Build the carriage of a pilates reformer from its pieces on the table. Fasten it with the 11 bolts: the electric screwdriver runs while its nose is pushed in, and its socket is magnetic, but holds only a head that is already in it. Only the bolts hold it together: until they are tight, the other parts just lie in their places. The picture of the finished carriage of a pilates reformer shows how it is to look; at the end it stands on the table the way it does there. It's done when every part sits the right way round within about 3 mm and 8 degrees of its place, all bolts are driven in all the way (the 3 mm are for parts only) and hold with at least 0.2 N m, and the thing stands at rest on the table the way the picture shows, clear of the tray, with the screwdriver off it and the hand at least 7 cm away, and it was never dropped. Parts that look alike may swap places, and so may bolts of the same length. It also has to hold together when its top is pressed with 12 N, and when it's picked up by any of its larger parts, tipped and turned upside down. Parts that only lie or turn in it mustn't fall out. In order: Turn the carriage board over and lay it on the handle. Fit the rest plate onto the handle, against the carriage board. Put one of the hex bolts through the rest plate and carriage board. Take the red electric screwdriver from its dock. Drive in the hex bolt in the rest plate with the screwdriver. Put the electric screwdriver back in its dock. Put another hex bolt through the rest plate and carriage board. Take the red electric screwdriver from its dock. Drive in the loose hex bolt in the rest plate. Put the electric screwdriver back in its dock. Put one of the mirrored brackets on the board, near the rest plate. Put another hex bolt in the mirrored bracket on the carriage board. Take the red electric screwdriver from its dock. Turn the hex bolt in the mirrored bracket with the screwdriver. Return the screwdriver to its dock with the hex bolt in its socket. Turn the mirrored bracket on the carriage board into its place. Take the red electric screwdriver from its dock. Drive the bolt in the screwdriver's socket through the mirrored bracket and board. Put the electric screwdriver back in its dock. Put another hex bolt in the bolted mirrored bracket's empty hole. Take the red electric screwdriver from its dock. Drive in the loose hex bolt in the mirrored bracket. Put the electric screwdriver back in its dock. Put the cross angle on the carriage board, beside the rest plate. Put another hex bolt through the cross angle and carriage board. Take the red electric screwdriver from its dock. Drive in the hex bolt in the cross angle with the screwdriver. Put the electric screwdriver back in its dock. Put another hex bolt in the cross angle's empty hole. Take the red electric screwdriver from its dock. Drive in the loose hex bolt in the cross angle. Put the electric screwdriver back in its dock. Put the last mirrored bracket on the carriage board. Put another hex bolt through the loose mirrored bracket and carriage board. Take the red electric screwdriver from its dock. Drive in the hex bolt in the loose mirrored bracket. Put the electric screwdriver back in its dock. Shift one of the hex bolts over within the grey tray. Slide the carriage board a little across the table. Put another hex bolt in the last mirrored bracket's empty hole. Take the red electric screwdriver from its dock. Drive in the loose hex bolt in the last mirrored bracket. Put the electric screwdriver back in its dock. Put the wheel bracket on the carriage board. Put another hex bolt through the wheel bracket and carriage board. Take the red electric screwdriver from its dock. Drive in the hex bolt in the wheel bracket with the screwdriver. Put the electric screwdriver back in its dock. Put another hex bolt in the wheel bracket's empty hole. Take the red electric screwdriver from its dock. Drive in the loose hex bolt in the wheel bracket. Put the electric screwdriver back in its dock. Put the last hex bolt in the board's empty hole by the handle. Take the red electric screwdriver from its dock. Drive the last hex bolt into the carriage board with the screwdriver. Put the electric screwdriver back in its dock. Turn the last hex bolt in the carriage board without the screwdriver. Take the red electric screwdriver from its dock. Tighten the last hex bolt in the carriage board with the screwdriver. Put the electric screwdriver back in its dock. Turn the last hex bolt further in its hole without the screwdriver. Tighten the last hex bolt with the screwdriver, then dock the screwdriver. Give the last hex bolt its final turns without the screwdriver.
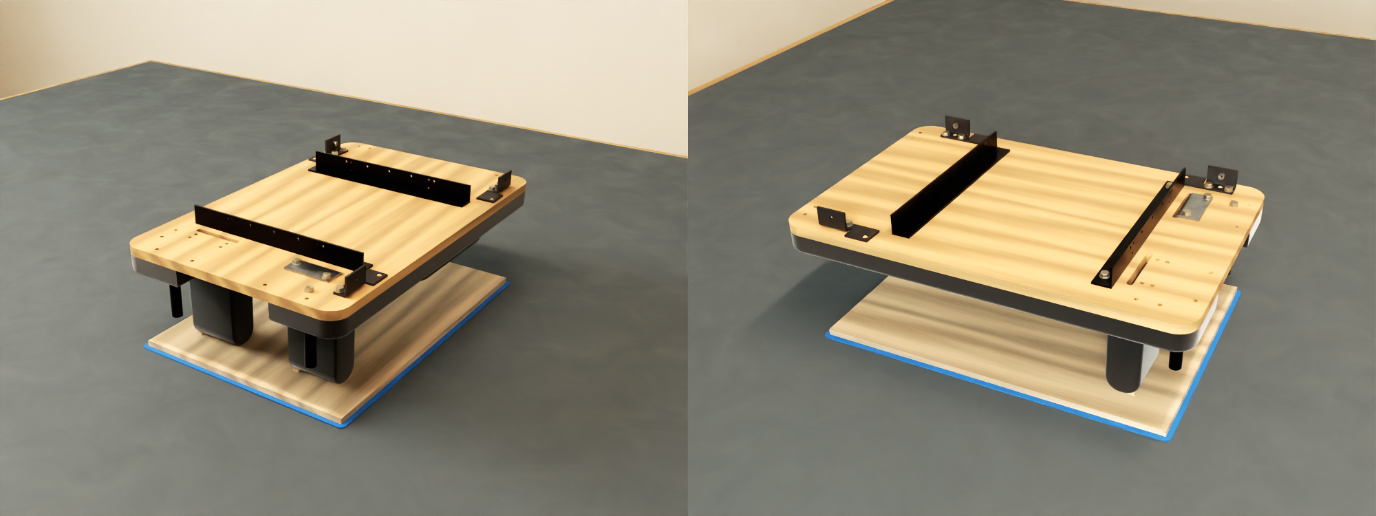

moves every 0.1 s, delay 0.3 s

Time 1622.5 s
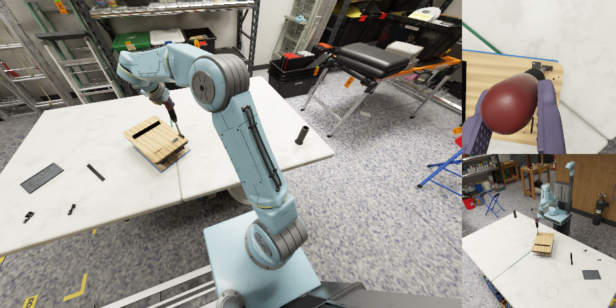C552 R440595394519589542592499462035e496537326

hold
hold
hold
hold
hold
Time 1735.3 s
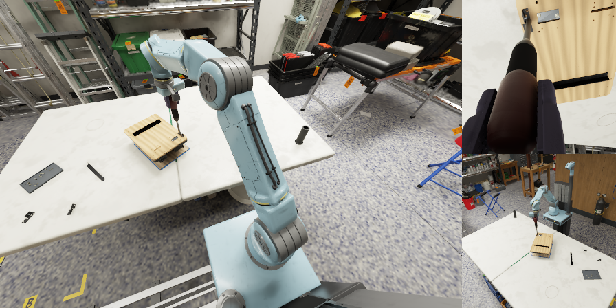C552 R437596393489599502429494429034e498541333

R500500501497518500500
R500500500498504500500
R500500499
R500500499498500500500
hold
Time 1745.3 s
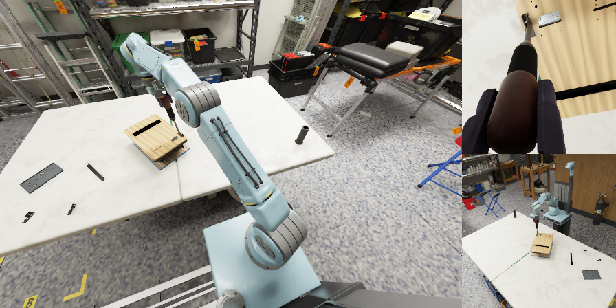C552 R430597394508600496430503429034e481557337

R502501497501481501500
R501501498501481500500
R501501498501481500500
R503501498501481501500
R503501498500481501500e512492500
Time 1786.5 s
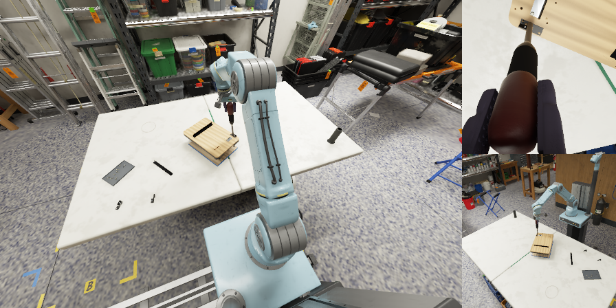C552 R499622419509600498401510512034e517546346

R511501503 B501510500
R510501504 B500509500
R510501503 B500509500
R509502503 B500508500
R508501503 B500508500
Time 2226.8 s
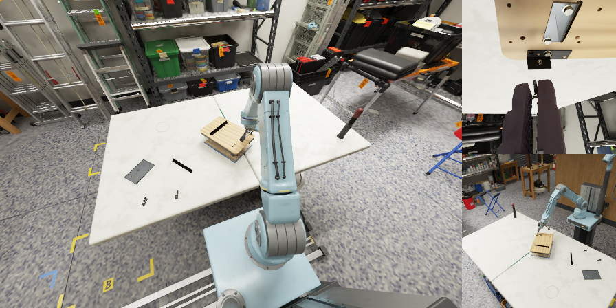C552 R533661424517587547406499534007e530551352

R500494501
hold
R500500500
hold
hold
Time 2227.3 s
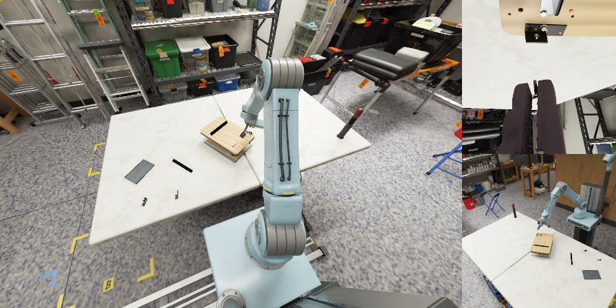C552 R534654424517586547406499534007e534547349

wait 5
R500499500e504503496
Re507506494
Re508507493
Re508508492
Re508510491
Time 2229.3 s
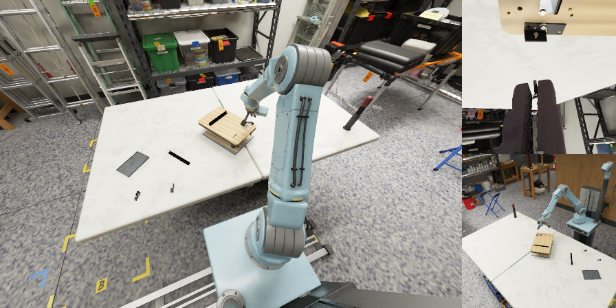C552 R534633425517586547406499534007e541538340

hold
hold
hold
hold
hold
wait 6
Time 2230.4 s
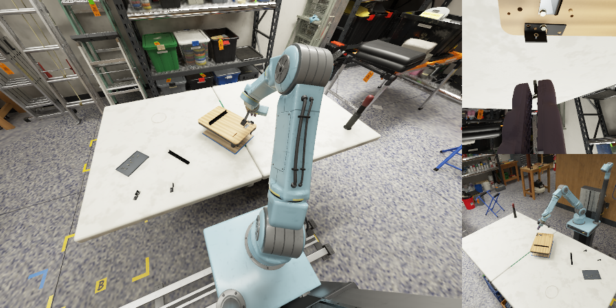C552 R534633425517586547406499534007e542538339

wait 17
R500499500
R500493500
R497487499500498499500
R486490496499491497500
R474497493498483494500
R464504490499477492500
R458508487499472490500
R454510486499470489500
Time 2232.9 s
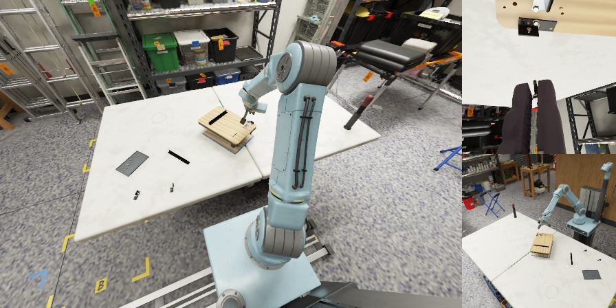C552 R529629423515586548403503525007e542536337

R452510485500470488500e482501501
R452510485501470488500
R453509487501470488500
R453510487502469487500
R454509487503470487500
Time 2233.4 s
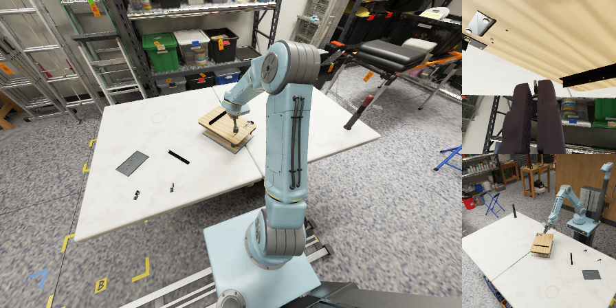C552 R506633416506585553407523473007e533536337

R454508487503471487500
R453509488504471487500
R452510487505471487500
R453511486506472486500e475509502
R455510486506472486500
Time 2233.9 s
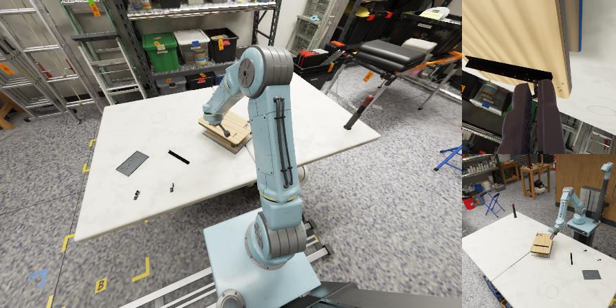C552 R480638410495582556445545430007e520537337

R455511486507472486500
R454510485508472486500
R455510485508472485500
R456509486509473485500
R453510486510473485500
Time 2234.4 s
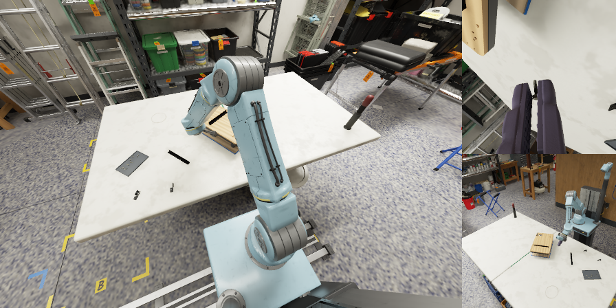C552 R454644402485578560502561421007e506542338

R453510486511474485500
R453510485511474484500
R452510485512474484500
R453509486512475485500
R453511486513475484500
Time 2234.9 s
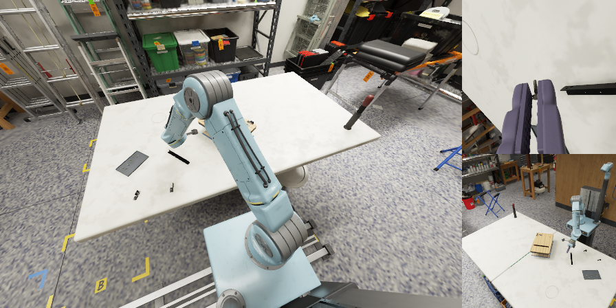C552 R429650394475573564557564449007e488549335

R453511486514475483500
R453511486514476483500
R453510486515477484500
R453509486516477484500
R453509486516477483500
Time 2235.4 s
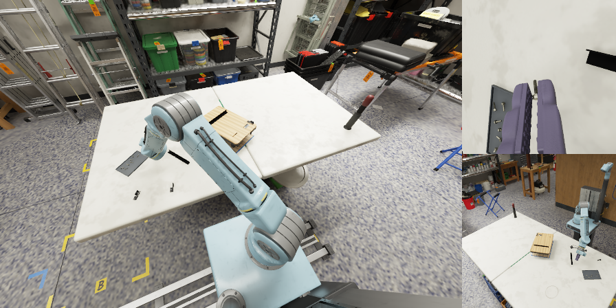C552 R403655387466566567588547498007e469560327

R456508487515480484500
R463508489513483487500
R474511493510488491500
R485515498506493494500
R494513500
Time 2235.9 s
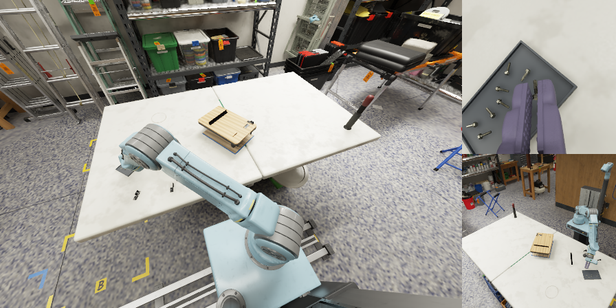C552 R378660380458559569589512544007e452574315

R499509500501499500500
R500506499
R501505500
hold
hold
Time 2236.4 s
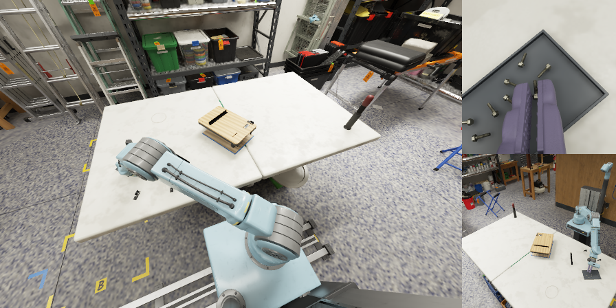C552 R372667379455557569585501553007e446583312

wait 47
R500503500
R500505500
R500506500
R500505500
R500504500
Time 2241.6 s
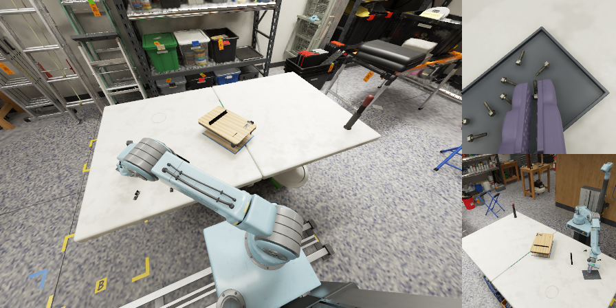C552 R372668379455557569585502553007e446584312

R500502500
R500502500
R500502500
R501502500
hold
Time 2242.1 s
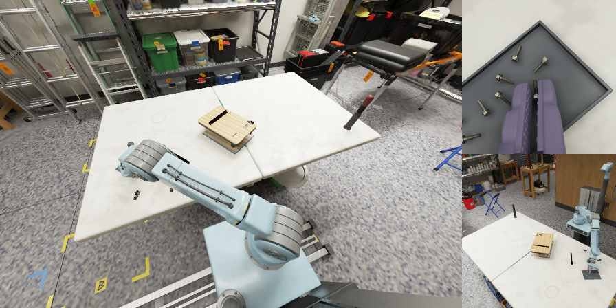C552 R372670379455557569585502553007e446586313

R500501500
R500501500
R500502500
hold
R500500500
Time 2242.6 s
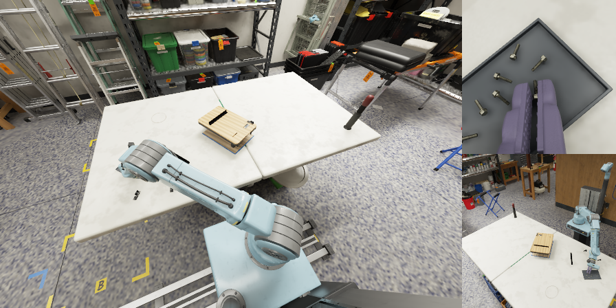C552 R372671379455557569585502553007e445586313

hold
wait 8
R500500500500500500504
hold
hold
R500499500
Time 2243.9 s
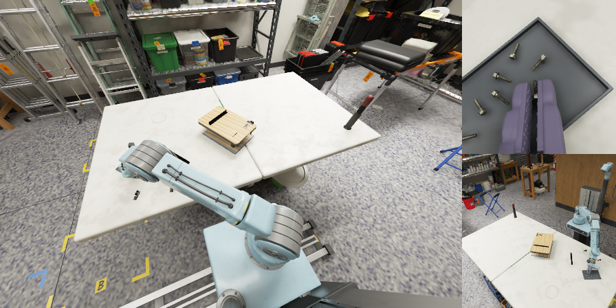C552 R372671379455557569585502553007e445586313

R501498500
R501496500
R501495501
R501494501
R502494501
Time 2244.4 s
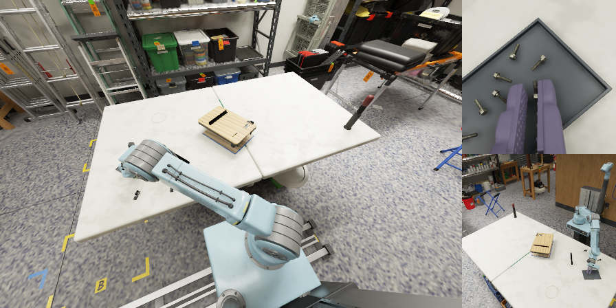C552 R373670379455557569585502553011e446586313

R501496500
hold
R500500500
hold
hold
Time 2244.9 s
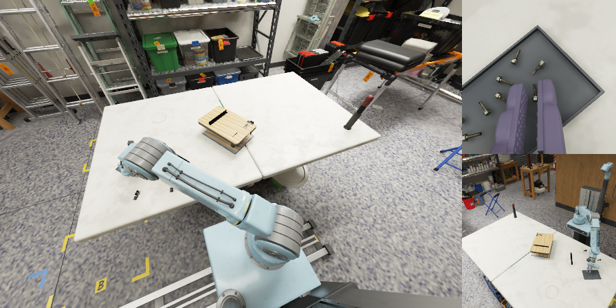C552 R373668379455557569585502553011e446583313

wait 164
R500496500
R500490500
R501488499500500499500
R502492499
R501499499
R500507499
R500510500
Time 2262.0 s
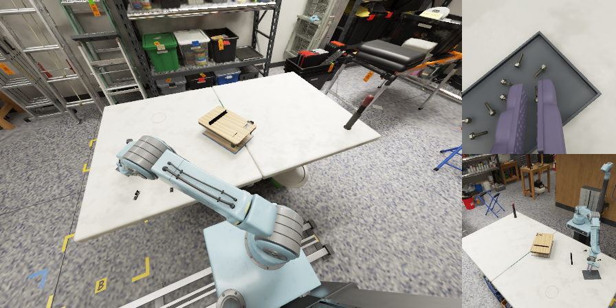C552 R373665379456557569585501553011e447581312

R499508501
R499505501
hold
R500501500
hold
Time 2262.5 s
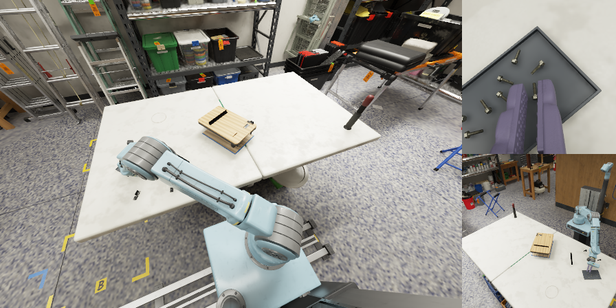C552 R373667379456557569585501553011e446582312

R500501500
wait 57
R500501500
R499503499
R498504498501500499500
R499504499
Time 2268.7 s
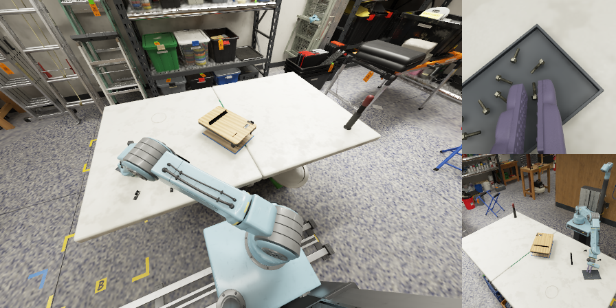C552 R373668379456557569585501553011e446583312

R500504499500500500500
R500503500
R500502500
hold
R500501500
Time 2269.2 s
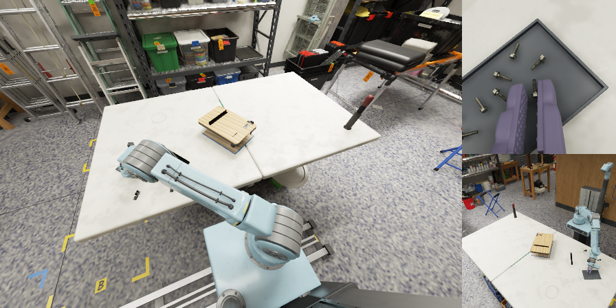C552 R373670378456557570585500553011e445585312

R500502500
R500502500
R500501500
R500501500
R500502500
hold
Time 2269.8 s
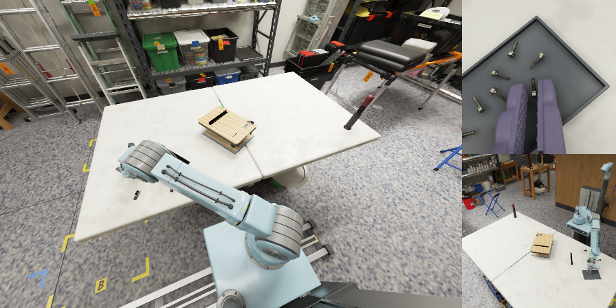C552 R373671378456557570585500553011e445586312

R500500500
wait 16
R499501499
hold
R499501499
R499501499500500500496
R500499499
R500501500
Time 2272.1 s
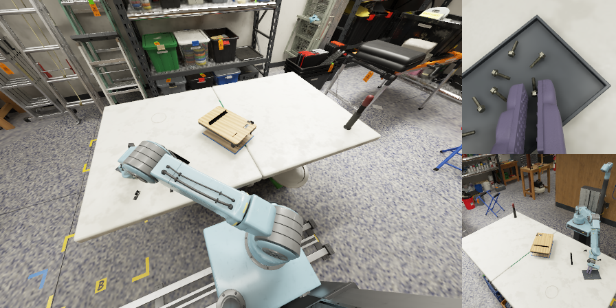C552 R373671378456557570585500553011e445586312

hold
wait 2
R500500500
R501500500500500500505
R501499501
R500497501
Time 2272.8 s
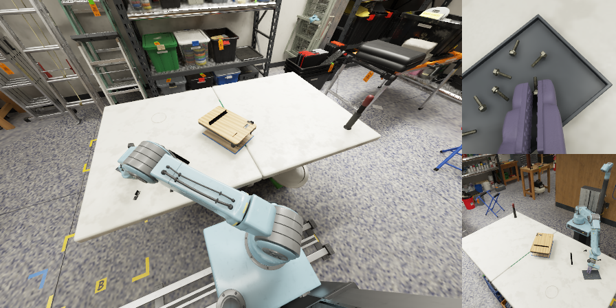C552 R373671378456557570585500553007e445586312

R500496500
R500497499500500500496
hold
hold
R500500500
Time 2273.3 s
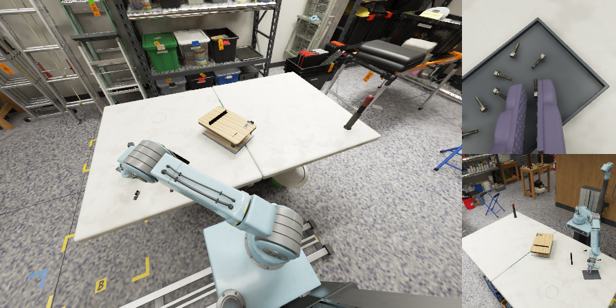C552 R373670378456557570585500553011e445585312

hold
hold
hold
hold
hold
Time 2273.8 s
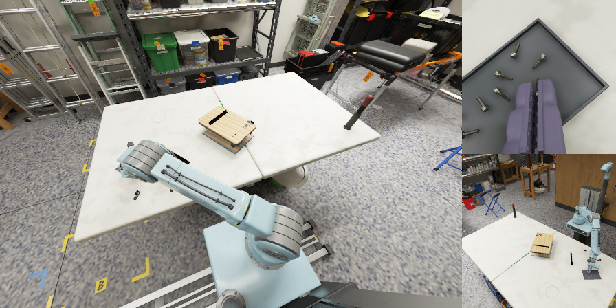C552 R373670378456557570585500553004e445585312

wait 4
R500500500500500500505
R500498500
R500495500
R500494500
R500496500
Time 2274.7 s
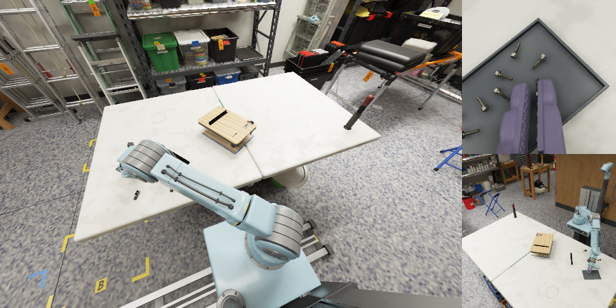C552 R373670378456557570585500553012e445585312

R500497500
hold
R500499500
hold
hold
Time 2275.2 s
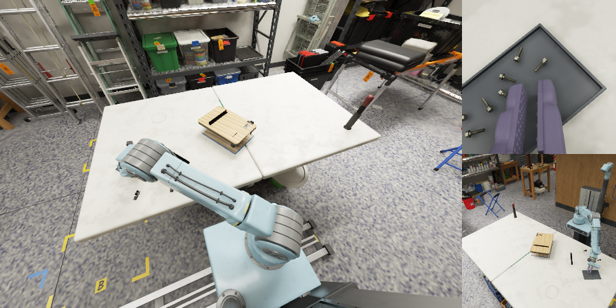C552 R373667378456557570585500553011e446583311

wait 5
R500499499
R501495498
R502492496
R504493492
R506496487
R506497487
R505498490
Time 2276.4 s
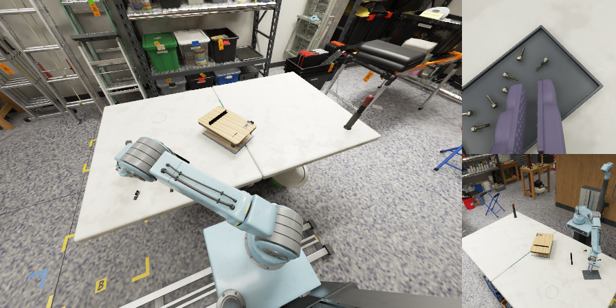C552 R373665376456557570585500553011e446581310

R503499493
R502499494
R501500496
R501500498
hold
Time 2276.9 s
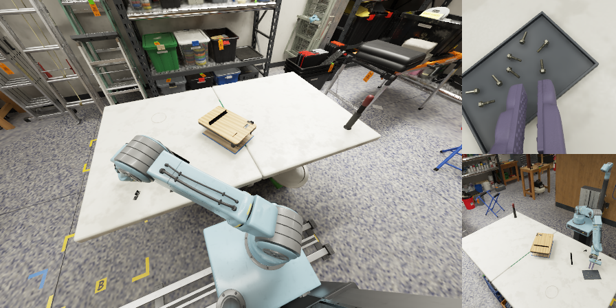C552 R376664371456557570585500553011e447576307

hold
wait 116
R499498501
R499493502
R498491506
R496496516
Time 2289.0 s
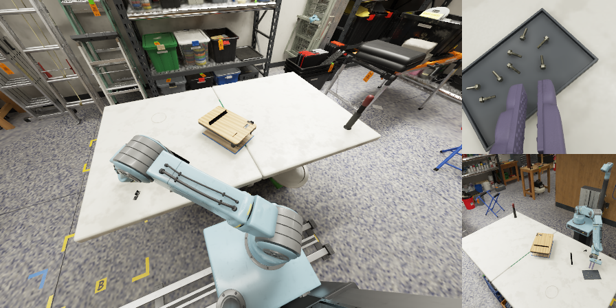C552 R376664370456557570585500553011e447576307

R495504522500499500500
R496511518
R498513509
R499511503
R500508500
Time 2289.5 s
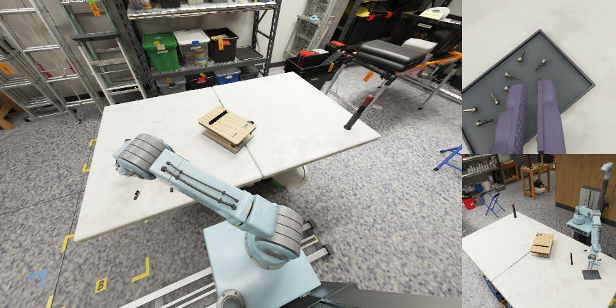C552 R375663377456557569584500554011e448577310

R500506500
R500504500
R500502500
hold
hold
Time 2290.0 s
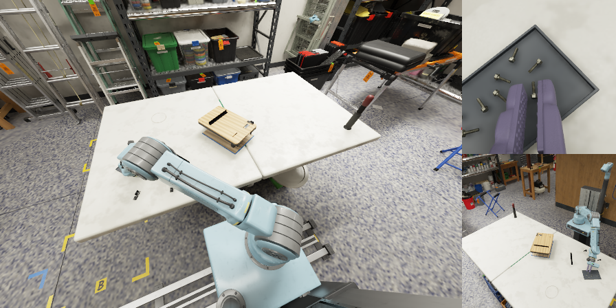C552 R374668379456557569584500554011e447582312

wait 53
R499501499
R498502499500501500500
R498503499
R498503499
R499503500
R499503500
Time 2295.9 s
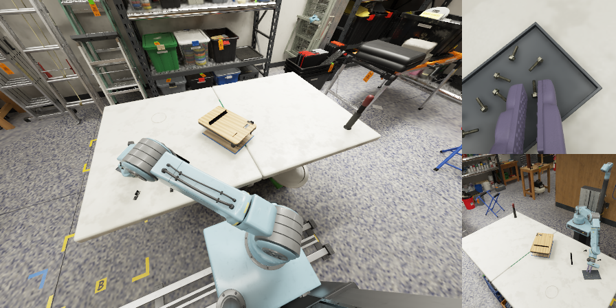C552 R374669378456557570585500553011e446583312

R500503500
R500503500
R500503501
R500502501
hold
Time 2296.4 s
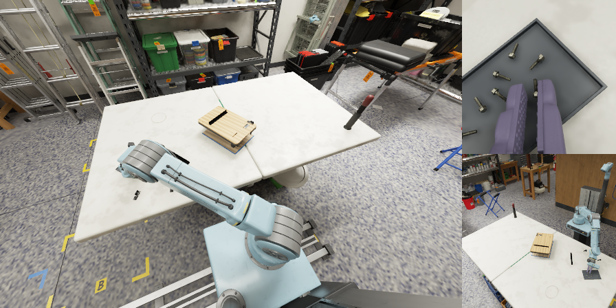C552 R373670378456557570585500553011e445585312

R500501500
R500502500
R500502499
R500502499
R500500500
hold
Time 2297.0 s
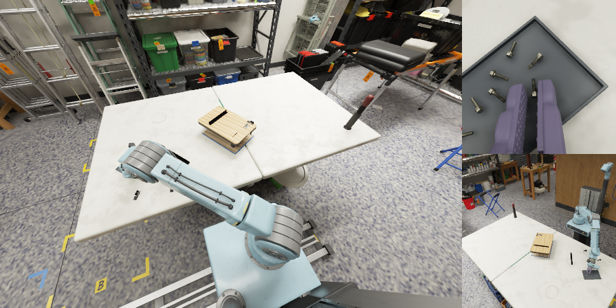C552 R373671378456557570585500553011e445586312

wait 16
R499500499
R499501499
R499501499
hold
R500501499500500500497
hold
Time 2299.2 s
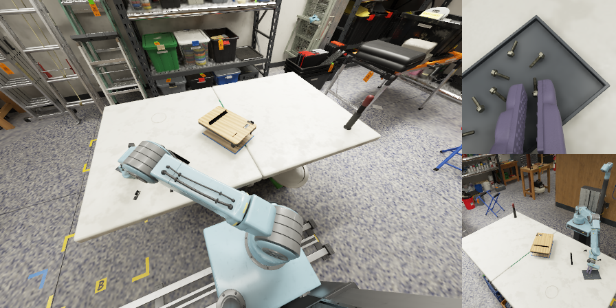C552 R373671378456557570585500553011e445586312

R500501500
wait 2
R500500500
hold
R500499500
R500498500
R500496500
R501496500
